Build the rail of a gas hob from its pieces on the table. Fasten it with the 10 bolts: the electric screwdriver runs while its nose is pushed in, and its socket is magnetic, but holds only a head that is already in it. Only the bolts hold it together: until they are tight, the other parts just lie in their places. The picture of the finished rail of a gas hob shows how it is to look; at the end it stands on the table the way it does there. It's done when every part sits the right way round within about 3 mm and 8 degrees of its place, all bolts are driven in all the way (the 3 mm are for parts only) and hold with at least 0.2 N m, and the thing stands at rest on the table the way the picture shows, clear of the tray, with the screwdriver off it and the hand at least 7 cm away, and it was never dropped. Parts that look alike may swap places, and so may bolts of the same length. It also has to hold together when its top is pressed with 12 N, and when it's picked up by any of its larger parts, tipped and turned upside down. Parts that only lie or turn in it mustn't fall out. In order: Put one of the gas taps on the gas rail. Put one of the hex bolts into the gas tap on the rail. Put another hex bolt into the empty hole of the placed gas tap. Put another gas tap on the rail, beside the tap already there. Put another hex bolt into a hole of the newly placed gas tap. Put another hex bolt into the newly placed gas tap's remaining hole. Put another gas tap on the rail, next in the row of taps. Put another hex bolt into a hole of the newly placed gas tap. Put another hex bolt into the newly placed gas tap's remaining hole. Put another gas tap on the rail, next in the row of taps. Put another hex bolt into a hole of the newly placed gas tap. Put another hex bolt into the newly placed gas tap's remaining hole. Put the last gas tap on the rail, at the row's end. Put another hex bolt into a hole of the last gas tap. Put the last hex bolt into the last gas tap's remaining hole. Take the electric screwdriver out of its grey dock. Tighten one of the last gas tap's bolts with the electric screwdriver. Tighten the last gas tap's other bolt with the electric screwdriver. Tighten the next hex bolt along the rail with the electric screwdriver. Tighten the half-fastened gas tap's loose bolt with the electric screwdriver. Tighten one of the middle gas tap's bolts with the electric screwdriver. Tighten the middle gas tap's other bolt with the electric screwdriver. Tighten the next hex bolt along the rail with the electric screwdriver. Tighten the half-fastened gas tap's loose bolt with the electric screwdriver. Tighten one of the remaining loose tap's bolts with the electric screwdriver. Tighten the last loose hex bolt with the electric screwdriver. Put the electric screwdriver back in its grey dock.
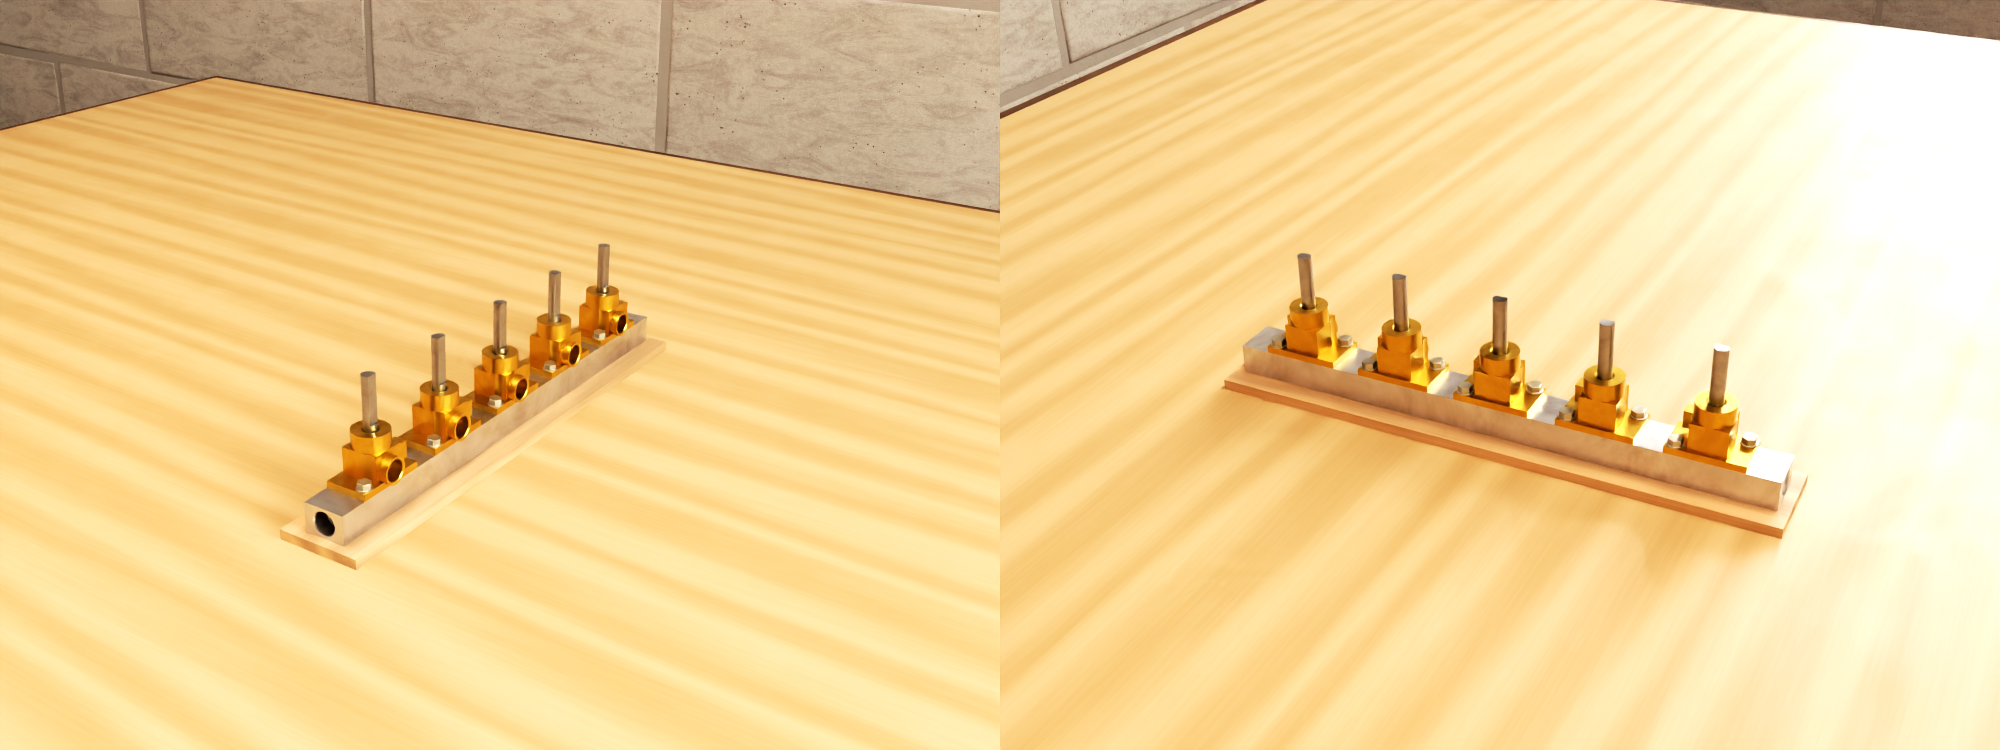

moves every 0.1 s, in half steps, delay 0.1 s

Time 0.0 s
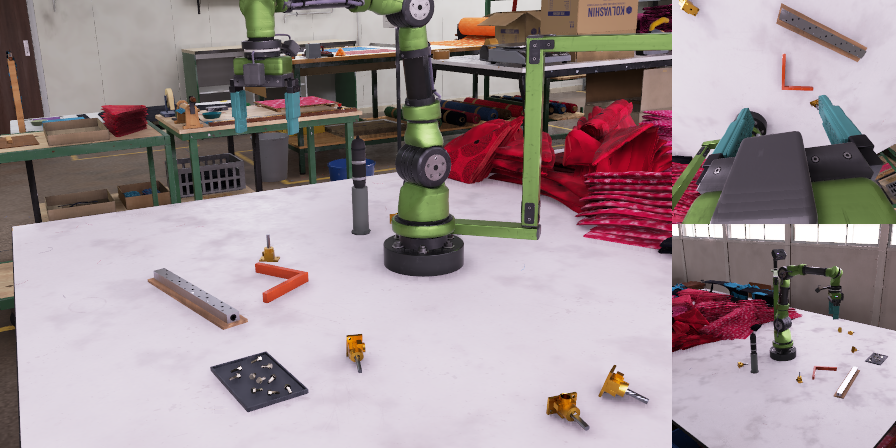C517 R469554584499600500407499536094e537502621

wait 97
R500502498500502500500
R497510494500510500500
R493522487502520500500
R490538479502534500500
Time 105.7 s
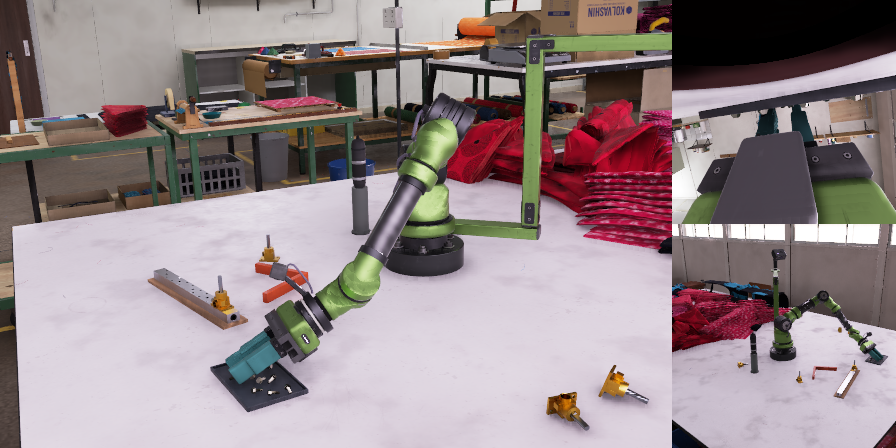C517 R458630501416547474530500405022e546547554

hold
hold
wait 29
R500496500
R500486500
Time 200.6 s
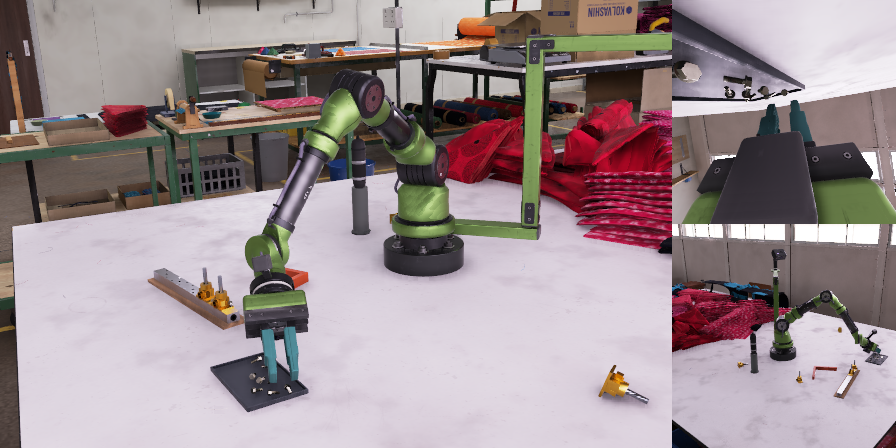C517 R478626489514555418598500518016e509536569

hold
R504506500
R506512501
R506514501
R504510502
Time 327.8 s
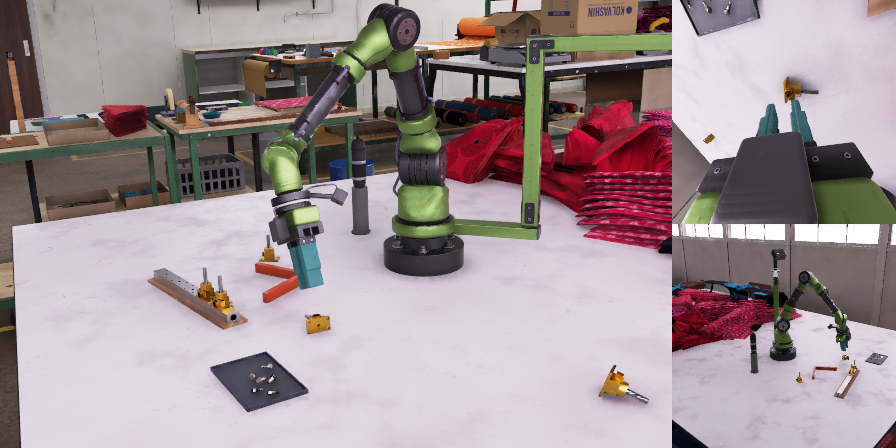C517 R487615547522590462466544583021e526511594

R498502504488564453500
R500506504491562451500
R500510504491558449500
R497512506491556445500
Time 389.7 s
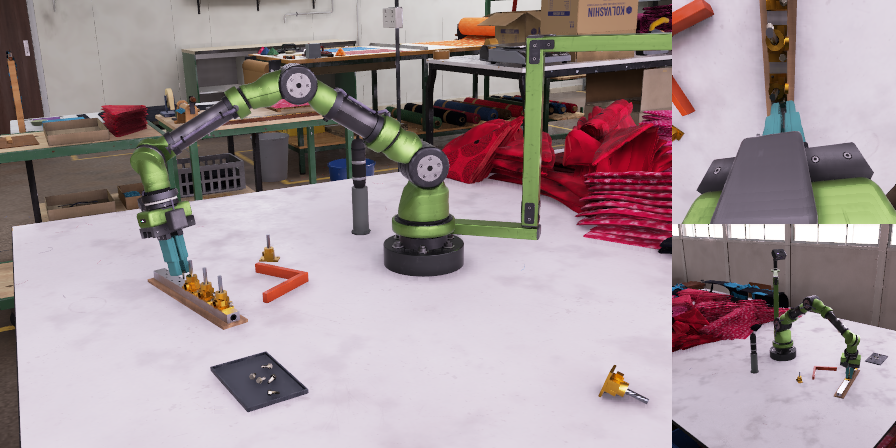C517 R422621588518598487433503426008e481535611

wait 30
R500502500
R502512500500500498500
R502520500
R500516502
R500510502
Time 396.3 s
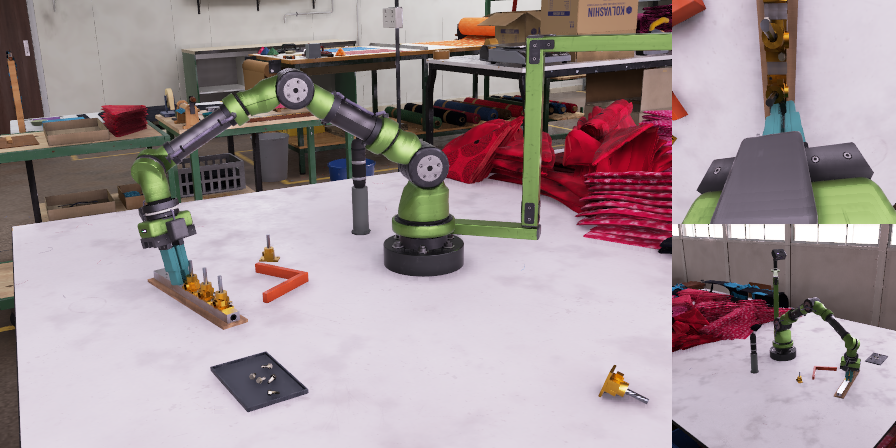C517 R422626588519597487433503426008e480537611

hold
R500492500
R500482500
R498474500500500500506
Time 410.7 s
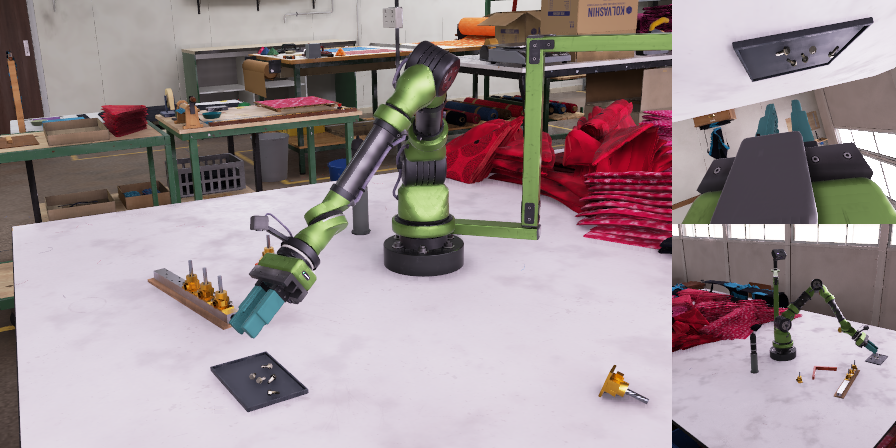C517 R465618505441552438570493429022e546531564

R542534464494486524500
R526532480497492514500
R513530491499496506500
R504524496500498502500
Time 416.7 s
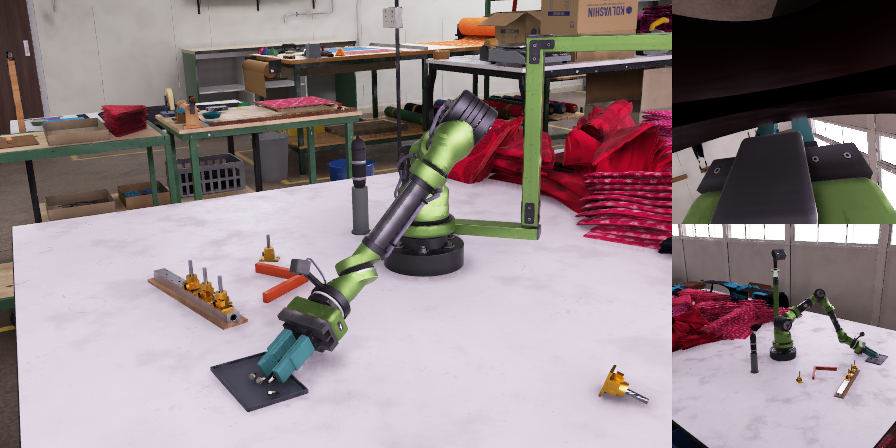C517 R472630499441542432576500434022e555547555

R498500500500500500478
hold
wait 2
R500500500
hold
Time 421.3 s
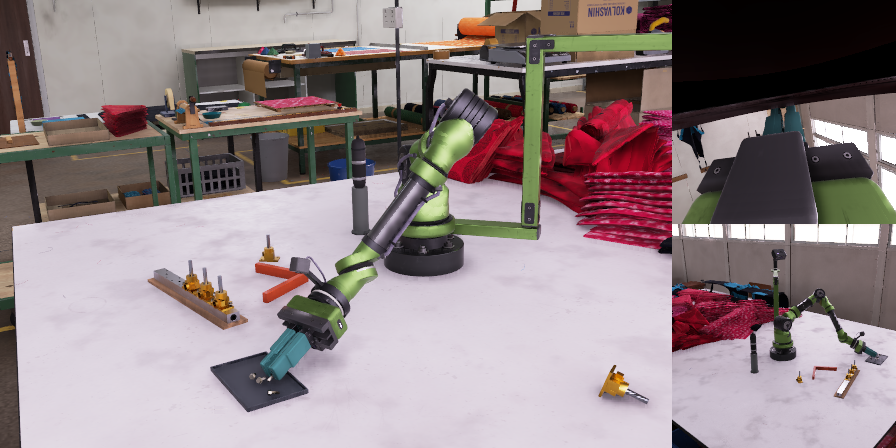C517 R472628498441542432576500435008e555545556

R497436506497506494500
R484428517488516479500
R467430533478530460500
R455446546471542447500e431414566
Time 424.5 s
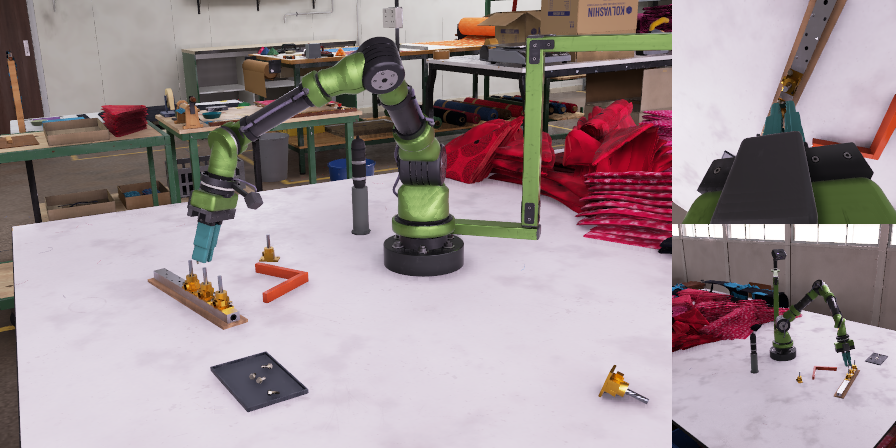C517 R434616581472595490536520591008e519527573

R500536500
R500520500
hold
hold
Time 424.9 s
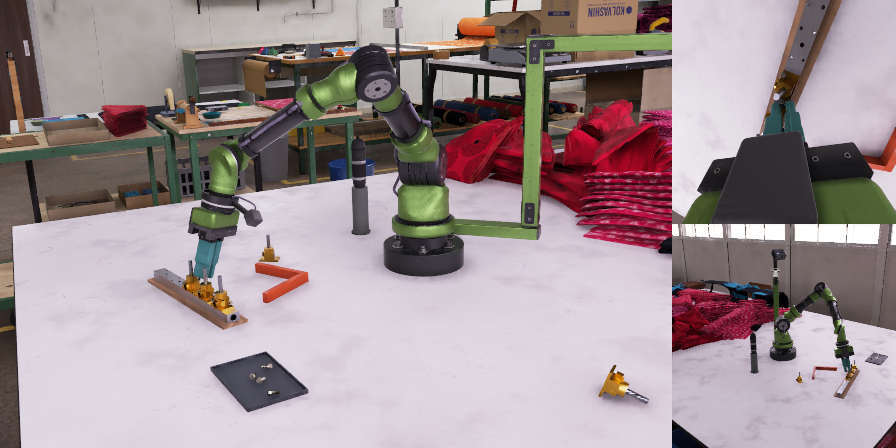C517 R434621581472596490537520591008e516529572

hold
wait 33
R500502500
R500512500500502500500
R500520500
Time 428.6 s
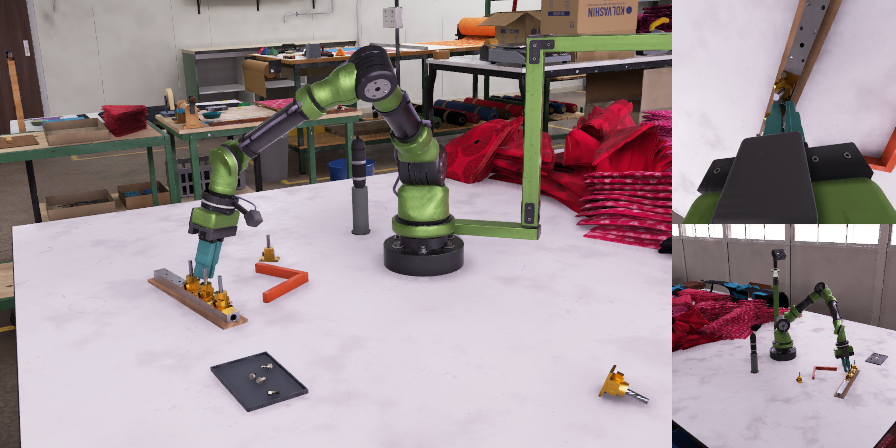C517 R434622581472596490537520591008e516529572

R502518500
R502512500
R500508500
R500506500
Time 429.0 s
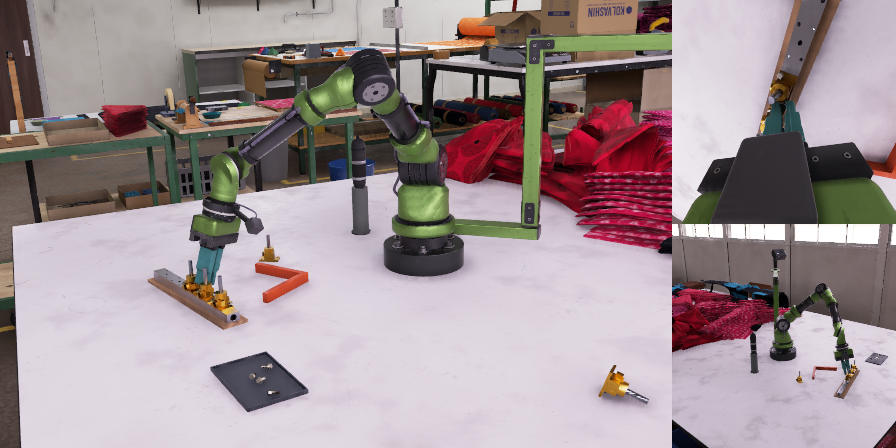C517 R434625581472596490538520590008e515530572

R500506500
R500506500
R500504500
hold
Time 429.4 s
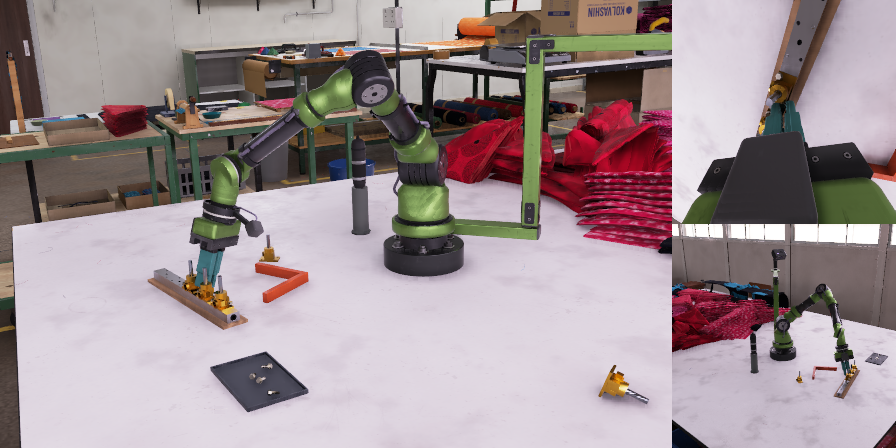C517 R434626581472596490538520590008e515531571

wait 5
R500500500500500500514
R500500500500500500504
R500498500
R500492502
R500484502500500500510
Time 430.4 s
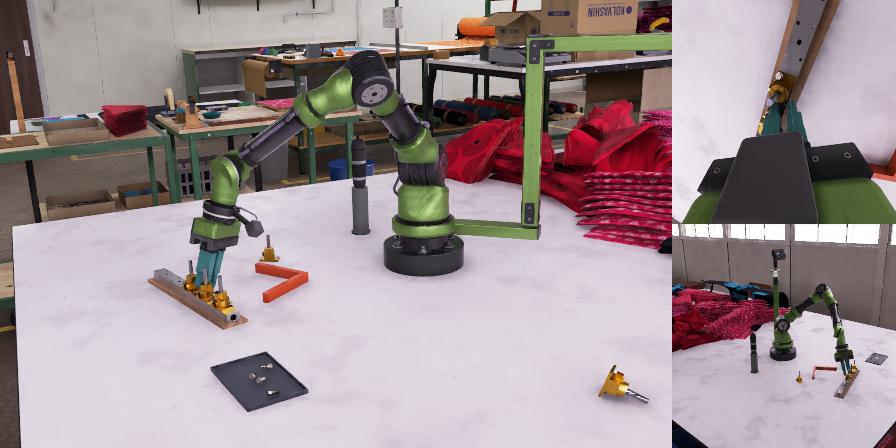C517 R434625581472596490538520590012e515530572

R502476502
R506470501e518488502
R508472499
R506478497
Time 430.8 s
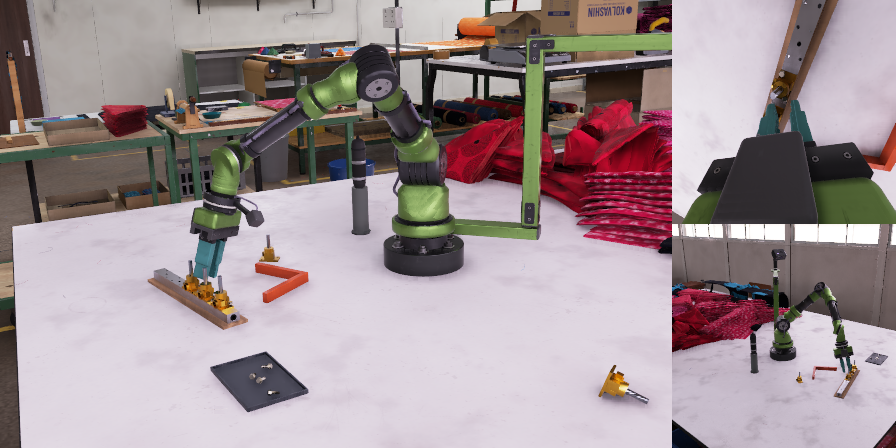C517 R435620581472595490538520590022e518528572

R504488498
hold
hold
hold
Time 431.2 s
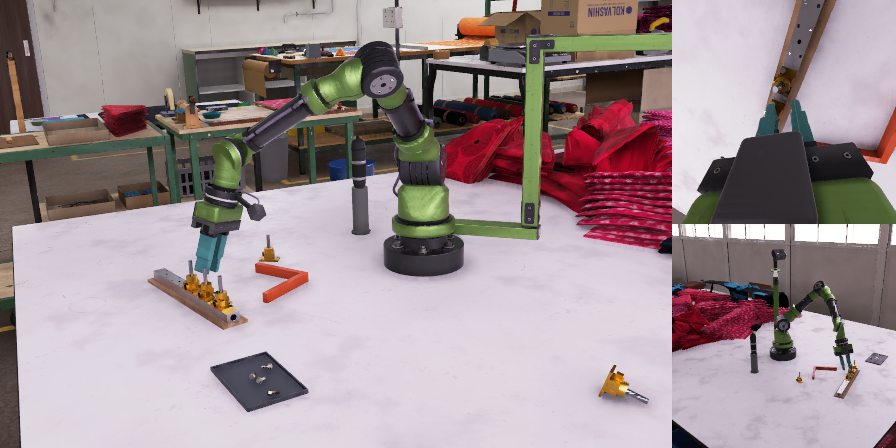C517 R436618581472596490538520590022e519527573

hold
hold
hold
hold
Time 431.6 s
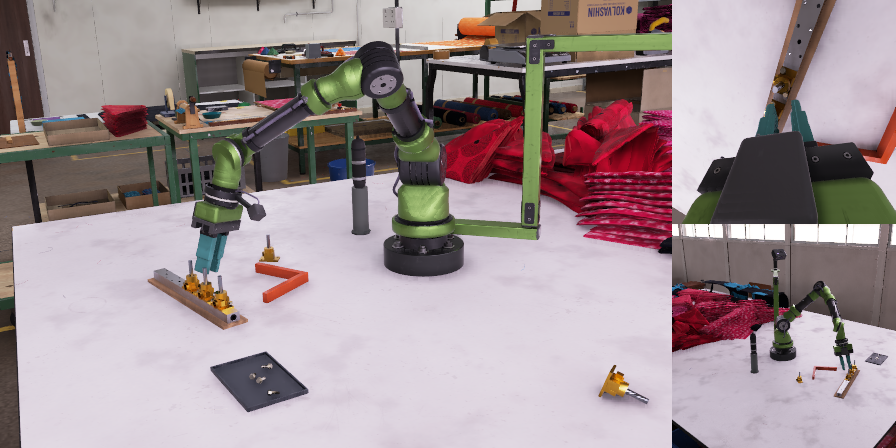C517 R436618581472596490538520590022e519527573

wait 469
R498494500
R498482500
R501464494
R503446486498500500500
R507440465496500498500
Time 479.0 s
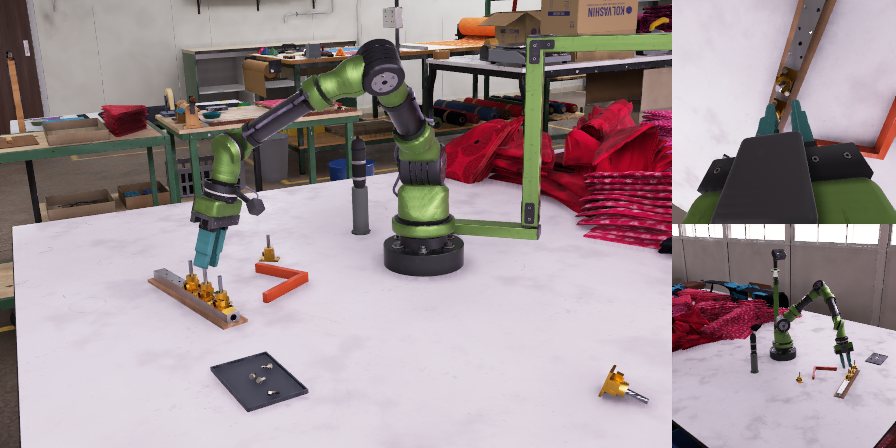C517 R436613580472595490538521590022e522525574

R516448433494500495500
R525460410493500493500e536504483
R533468403493502493500
R540474401493502493500
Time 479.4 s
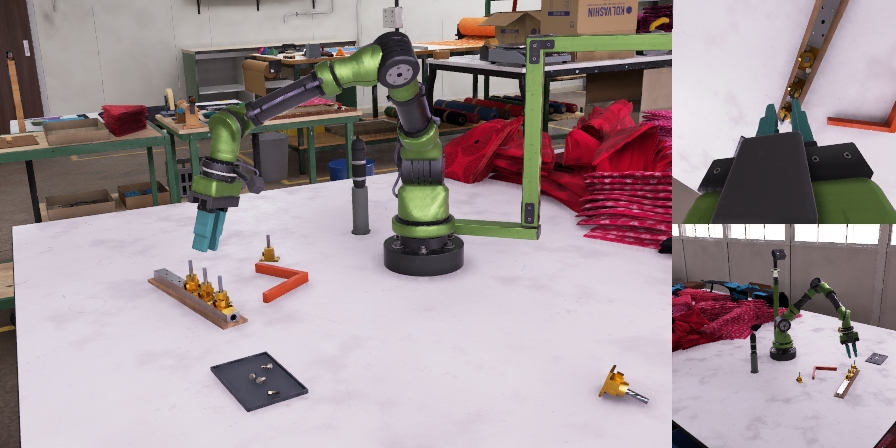C517 R439602565475596486539523589022e529524572

R543478404493502493500
R547480406493500491516
R551482406493500491500
R555484407495502491500
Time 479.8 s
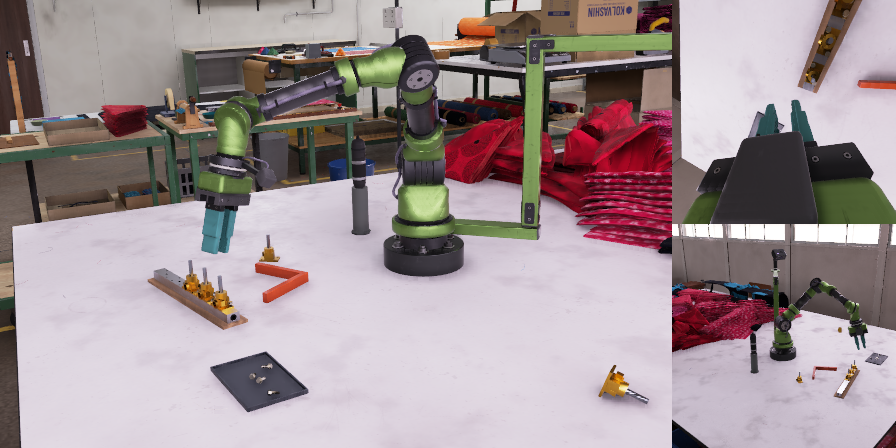C517 R449597545480596481541525588022e536525569

R557486409495502491500e530516483
R562488416495500491500
R568490418495500489500
R574494421497502490500
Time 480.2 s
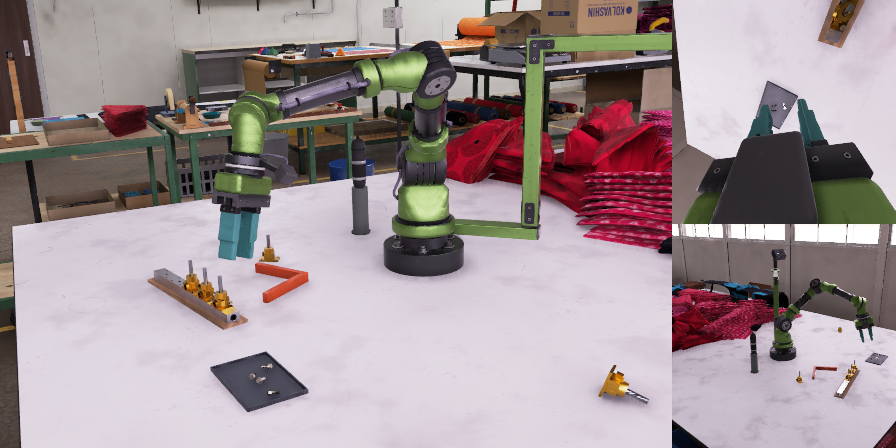C517 R462594526486597478544526586038e542528566

R576496423497502492500
R579498427497502492500e535516487
R583498432499500490500
R585498436499500490500
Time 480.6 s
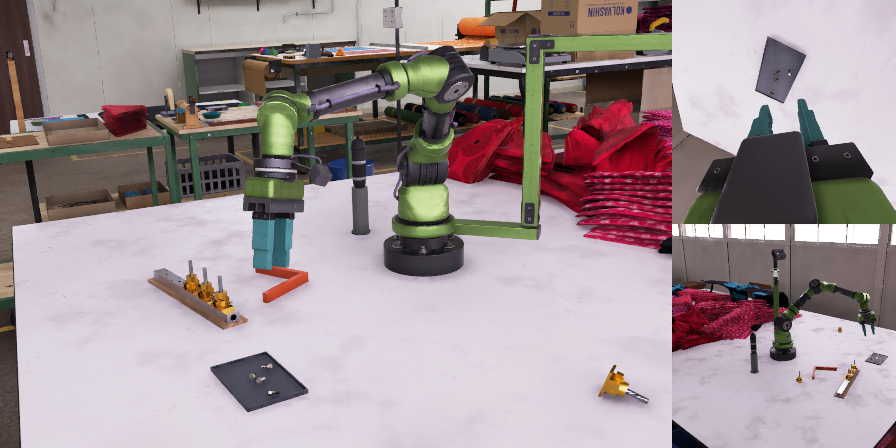C517 R478594510492597476547524585038e550531564

R586502438499502490500
R590504440499502492500
R596506445501500492500e539520492
R599508451501500490500
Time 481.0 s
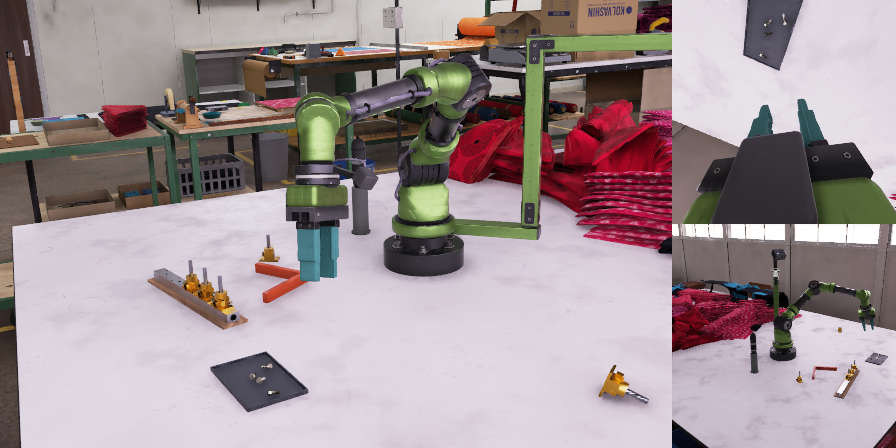C517 R497594497498597476549522584038e557535563

R595510455501502490500
R594510459501502492500
R598514461503502492500
R602516466503502492500e536524497
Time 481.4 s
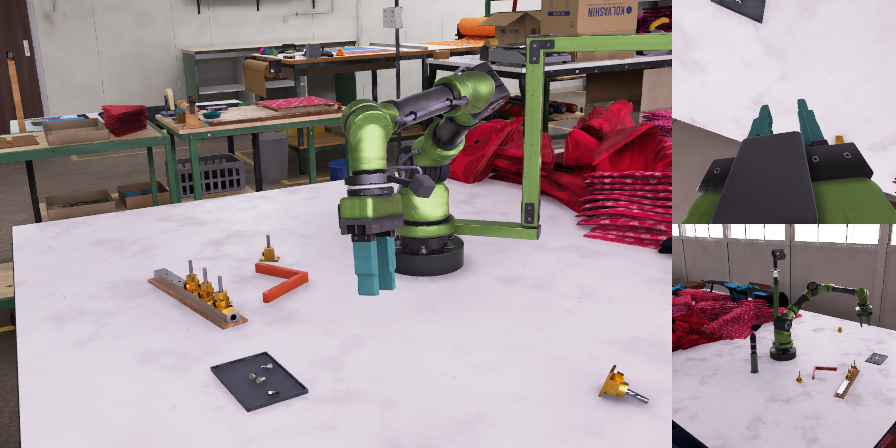C517 R518596487504597477551517584038e564538562

R603516470503502492500
R603518476503500492500
R603522478503500492500
R602524482505502494500
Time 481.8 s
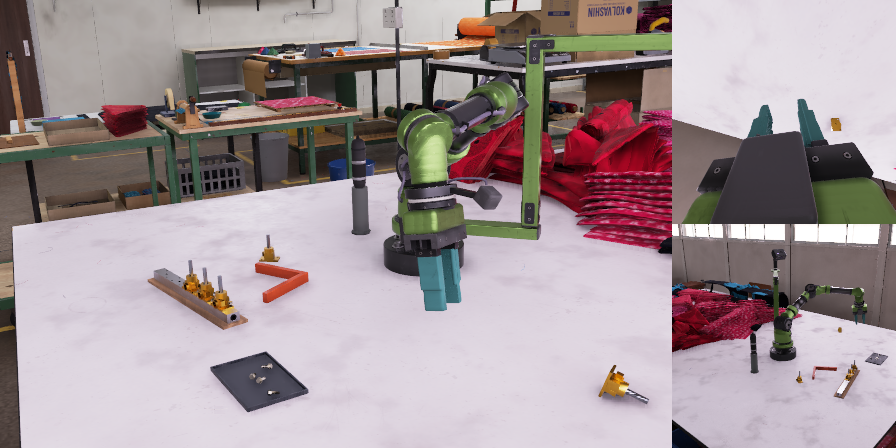C517 R540600481509597480553512584038e571543562

R604522486505502494500e536528501
R605524492505502492500
R607524498505500492500
R606522502505500494500
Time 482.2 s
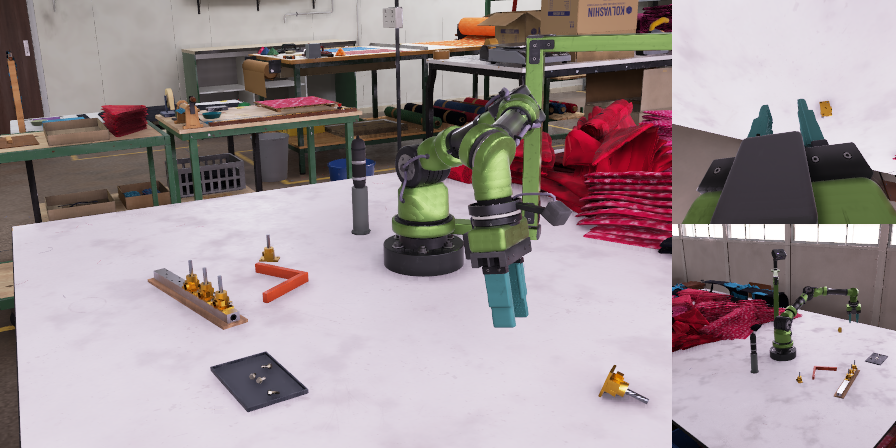C517 R562605479513598483555507583038e579548563

R606520506505502494500
R598524509507502495500e521504512
R587532512e509494509
R567540510502500498500e503492506
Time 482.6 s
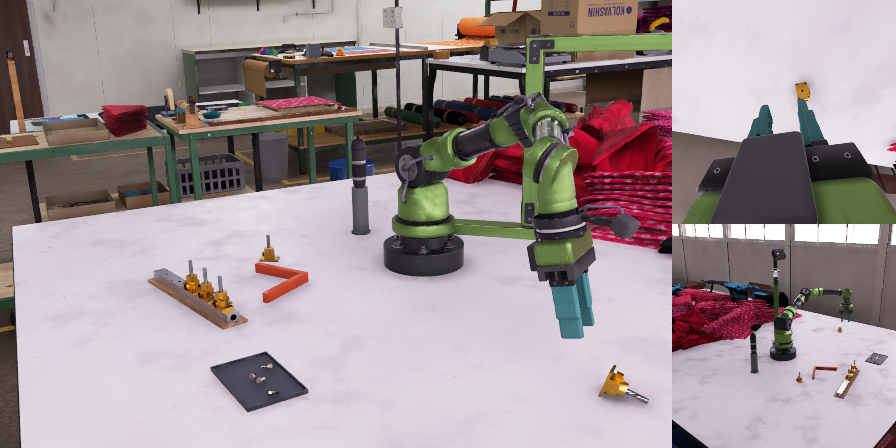C517 R584610480517598487556502583038e584549565

R543550508502500498500e500498500
R522548504
R508538501e494504495
R502524500
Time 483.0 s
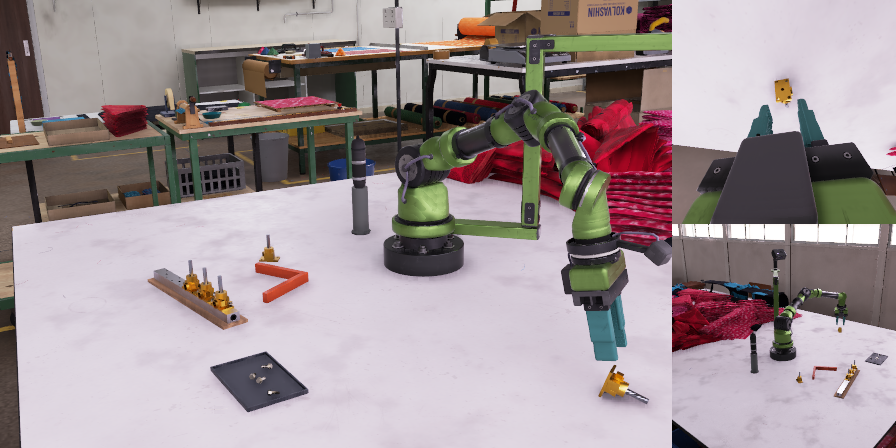C517 R593620482517598488555500583038e584550565

hold
hold
hold
hold
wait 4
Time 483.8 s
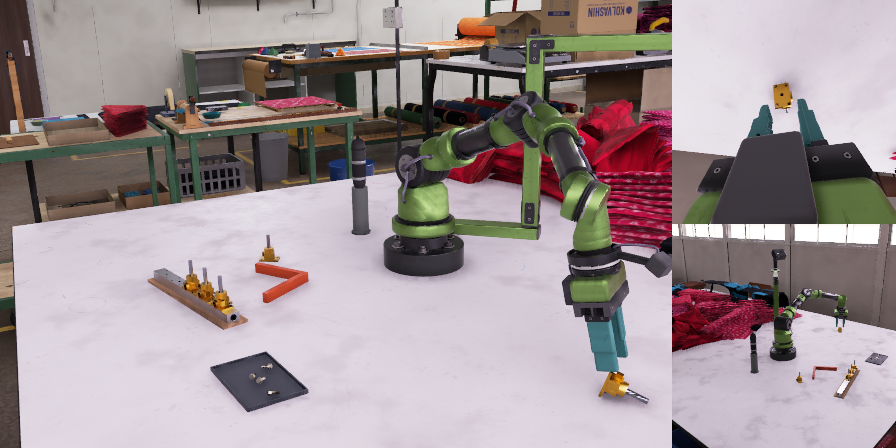C517 R593622482518598488556500583038e583550565

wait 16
R500506500
R500516500
R500522500e492500495
R500520500500500498500
R500514500
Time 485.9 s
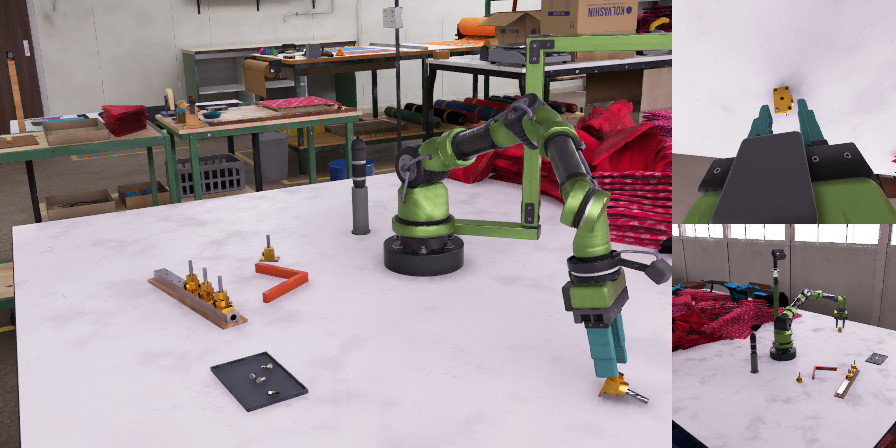C517 R593625482518598488555500583038e582550564

hold
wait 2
R500500500500500500462
hold
hold
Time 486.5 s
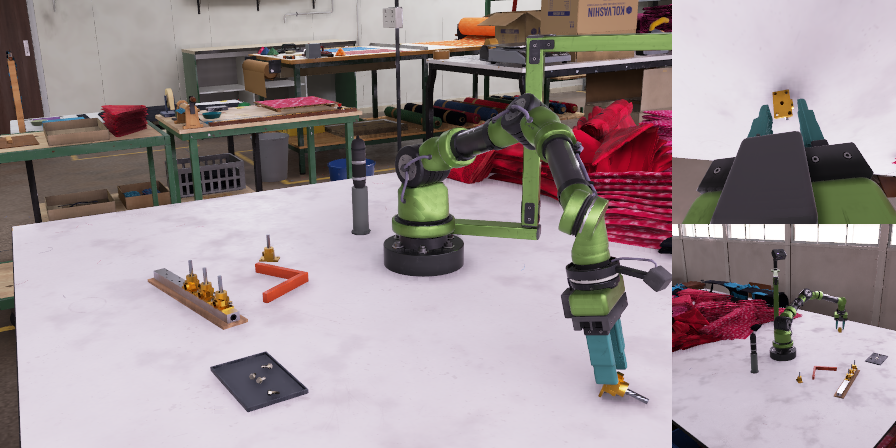C517 R593627482518598488555500583038e582551564

hold
R500500500
hold
hold
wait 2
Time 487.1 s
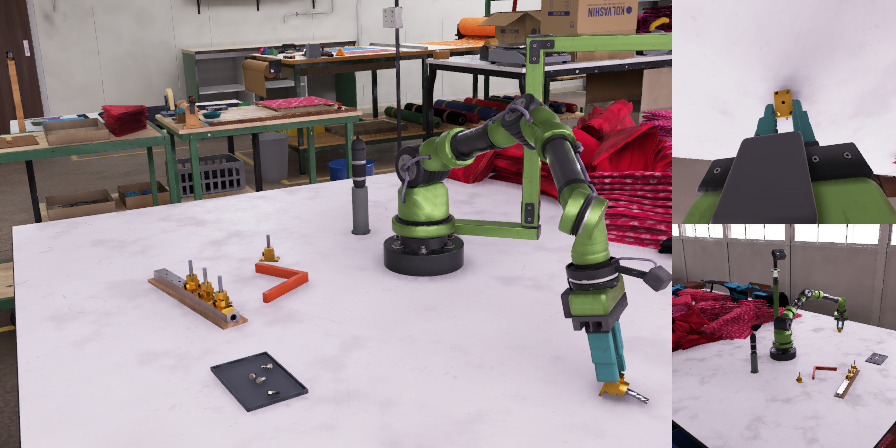C517 R593626482518598488555500583025e582551564

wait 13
R500498500
R500490500
R498478500e488484501
R486464501e476468504
R471454507e467454507
R444460519
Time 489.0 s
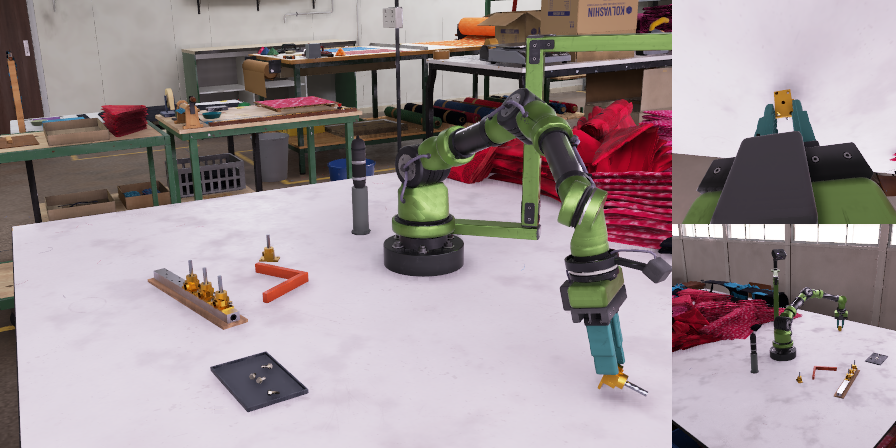C517 R591621482518598488555500583025e578544564

R421476531500498500500
R408488539
R407492543502498502500
R407494547502498502500
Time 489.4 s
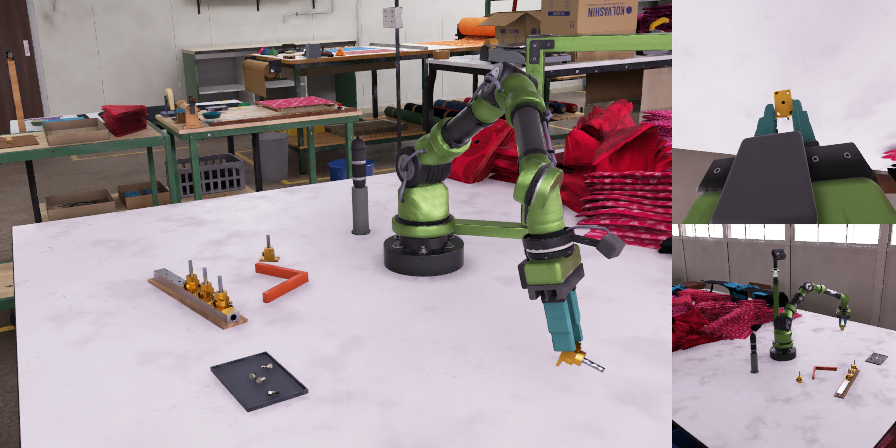C517 R574616489519598488555500584025e571533569

R409496549
R412498554500498500500
R414502558
R417504564502498500500
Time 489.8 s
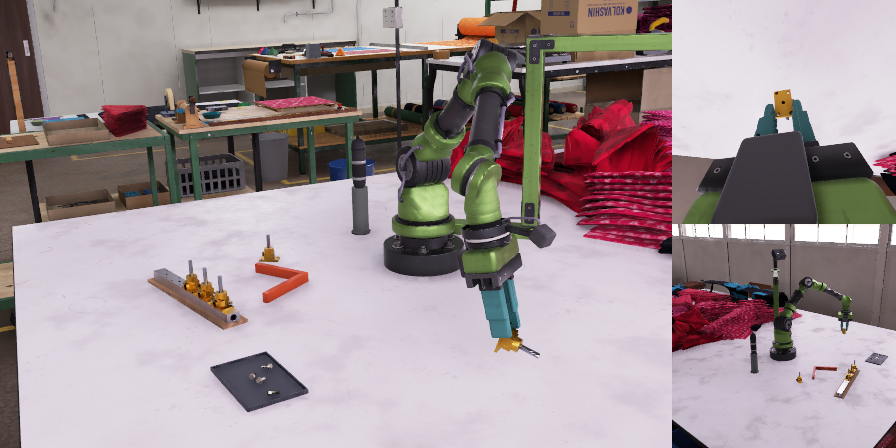C517 R555616500518598488553500585025e564524574

R421508569502498500500
R425510571500498500500
R431514570
R444514565500498500500
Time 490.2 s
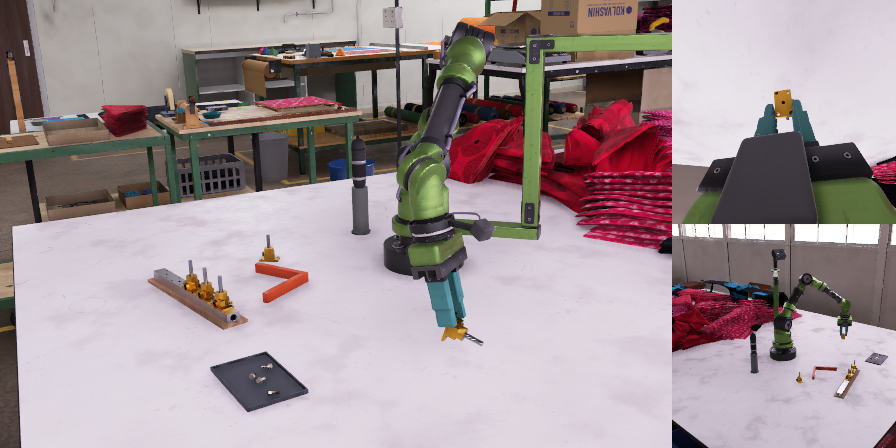C517 R538618515519598489552500585025e556518579

R454514556
R470514539
R482518524
R493520513
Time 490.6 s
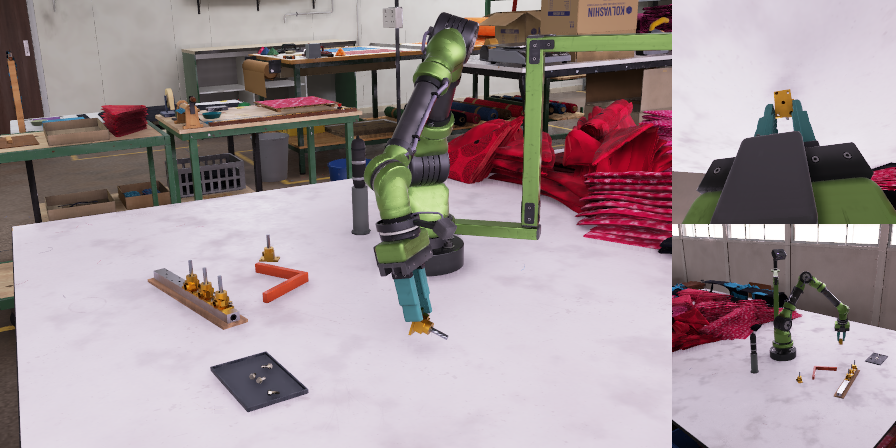C517 R530621525519598489551500586025e552516581

R497520506
R500520502
R498518500
R498512500
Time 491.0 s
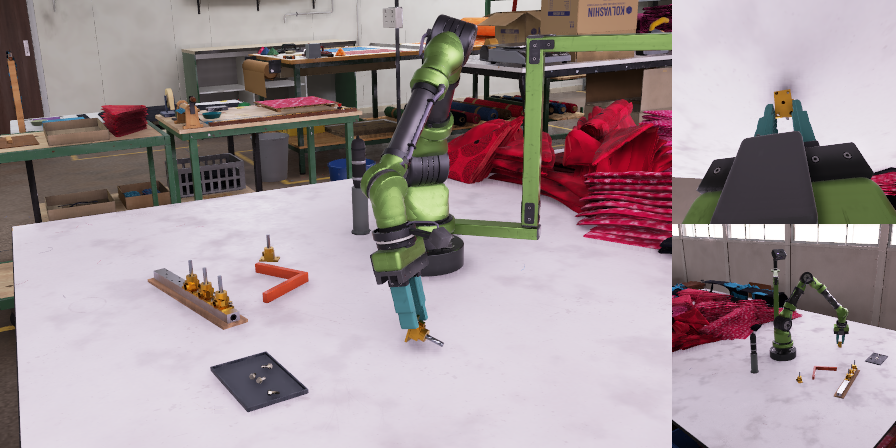C517 R529626526519598489551500586025e551517579

hold
hold
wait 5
R502502500500498498515
R502502500500498498513
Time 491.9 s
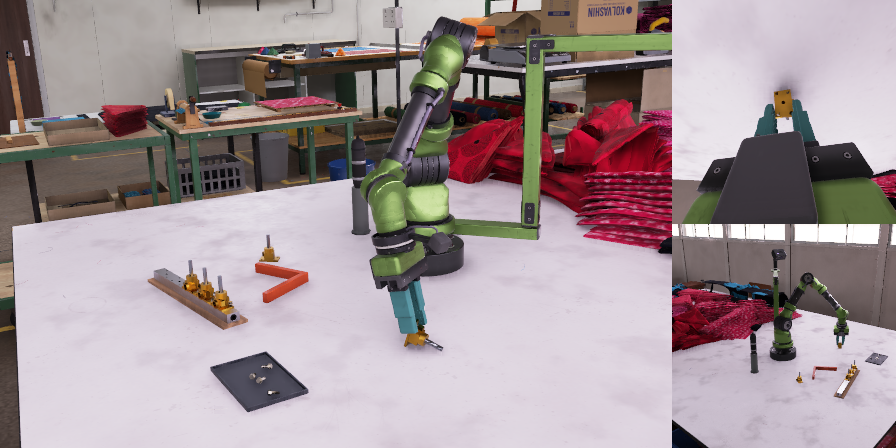C517 R529626526519598489551500586025e551517579

R502502500500500500500
hold
hold
hold
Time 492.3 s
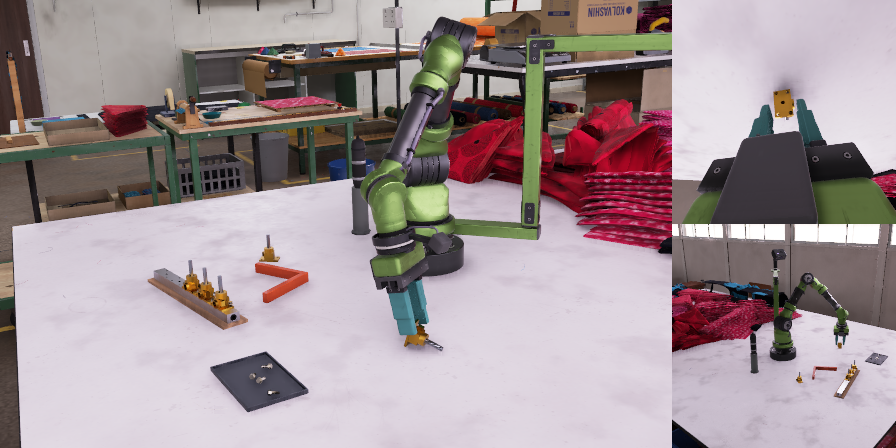C517 R529627526519598489551500586038e551518579

R498496498
R498488498
R498478500
R500470500
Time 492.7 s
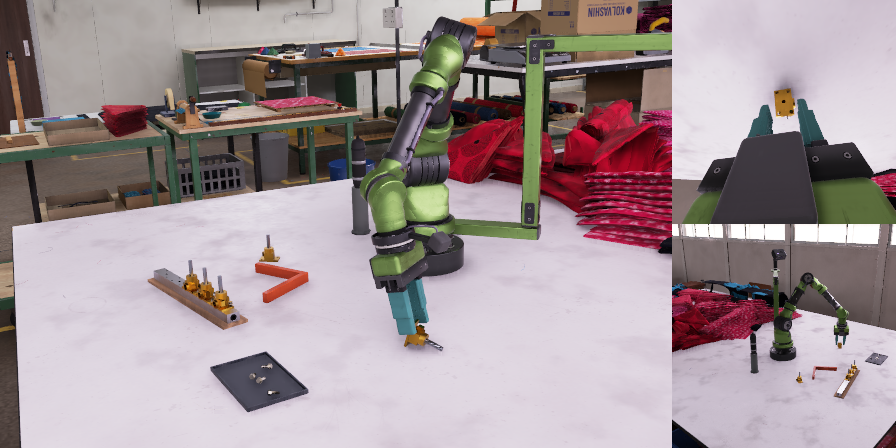C517 R529625526519598489551500586038e551517580

R500470500
R500476500
R500486502
hold
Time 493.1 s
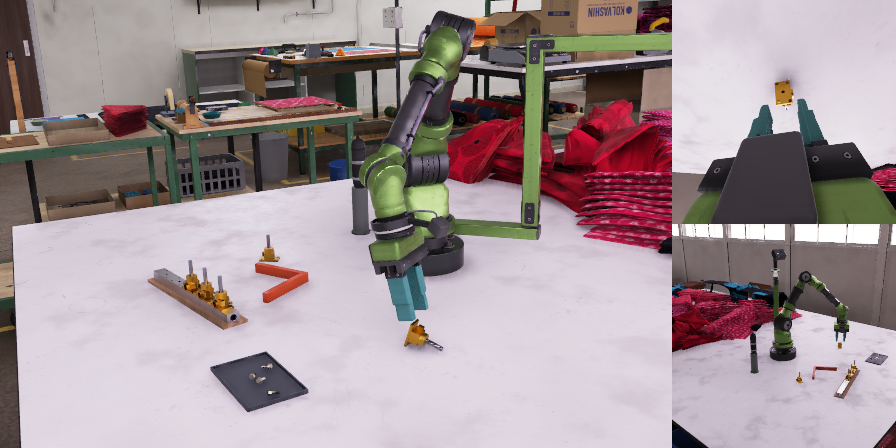C517 R529620526519598489551500586038e551515583

hold
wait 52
R502498498
R504488496504500504500
R507476495511500513481
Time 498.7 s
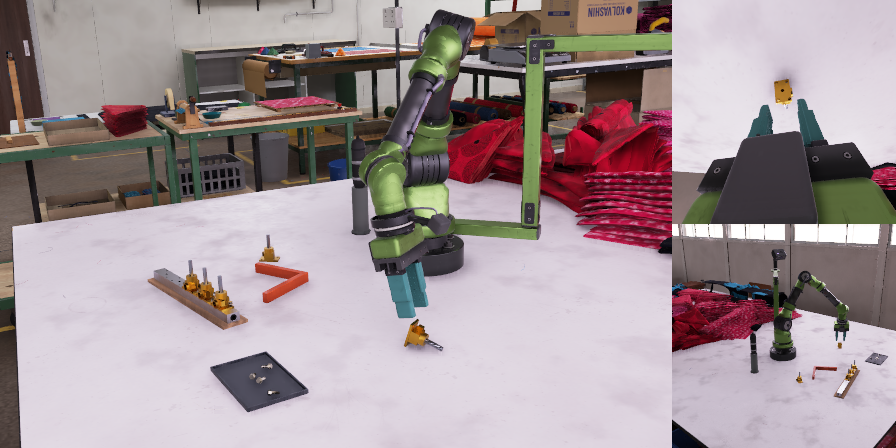C517 R529619526519598489551500586038e552514583

R515466487520500526500
R524472482526500539500
R528512483528502547500e571542469
R527552487526502547500e561554454
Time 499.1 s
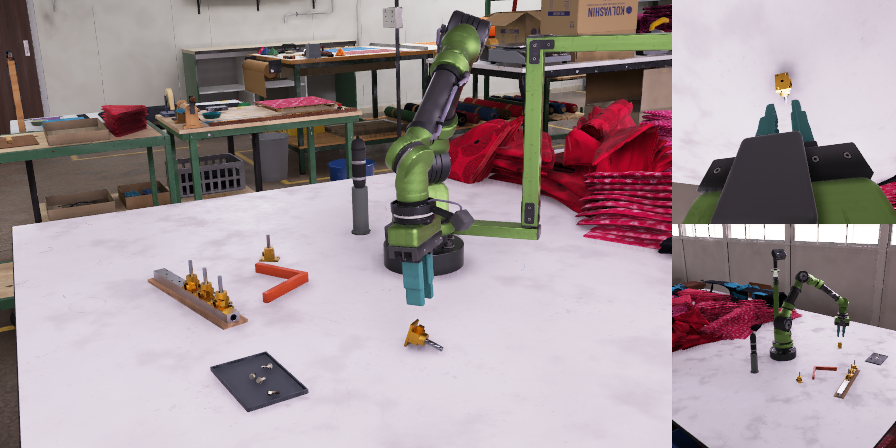C517 R532613523497600504552498586019e564519581

R519564490519500534500e538550455
R511554493510500521500e519538466
R504540496
R502528500502500504500
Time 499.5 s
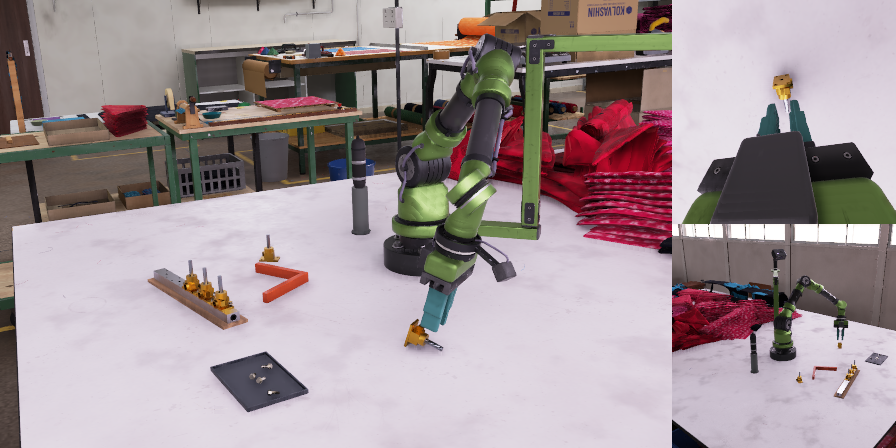C517 R536625521475595516552500585019e570527573

R500516502
hold
R500500500
hold
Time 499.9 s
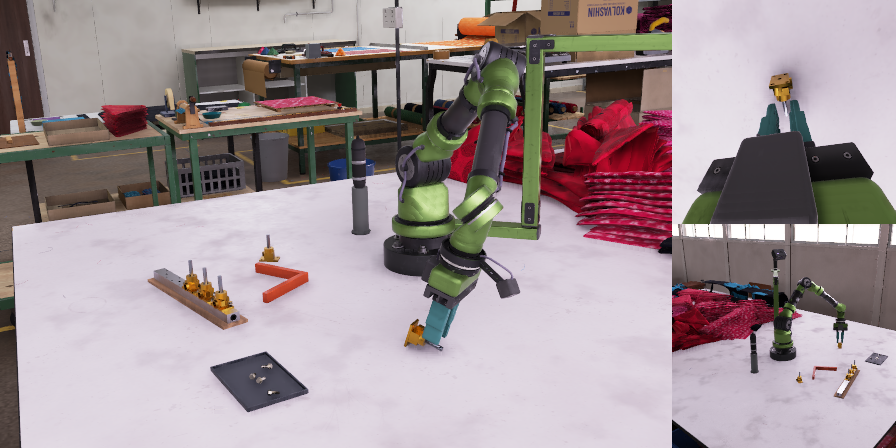C517 R536628521474595516552500585019e570529573

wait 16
R500502500
R500508500
R500516502
R500520502
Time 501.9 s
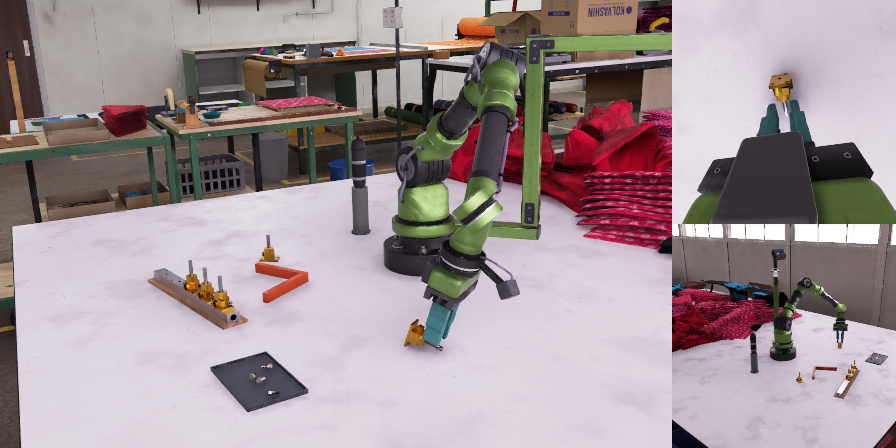C517 R536630521474595516552500585019e570529572

R500520500
R500512500
R500504500
hold
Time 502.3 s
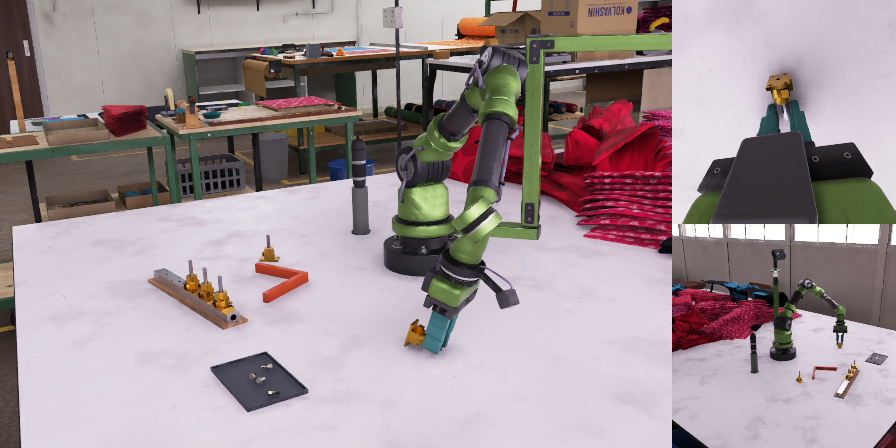C517 R536632521474595516552500585019e571531571

R500500500500500500481
hold
hold
hold
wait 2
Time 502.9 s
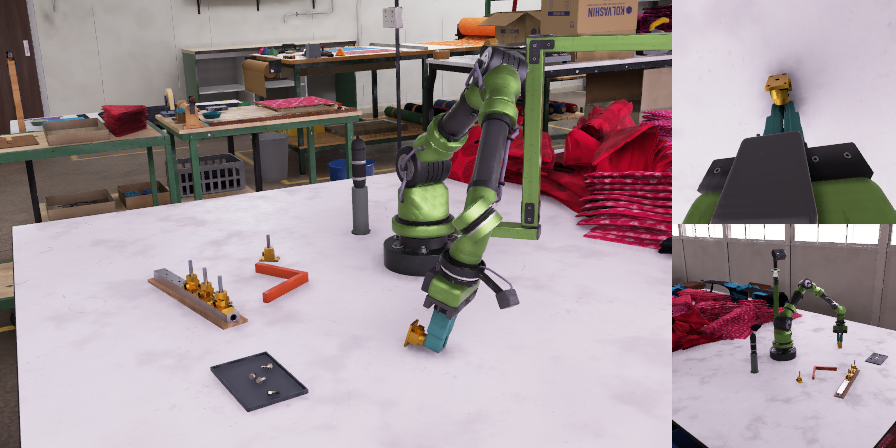C517 R536632521474595516552500585007e571531571

hold
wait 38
R500494500
R502482500
R502464500497500494500
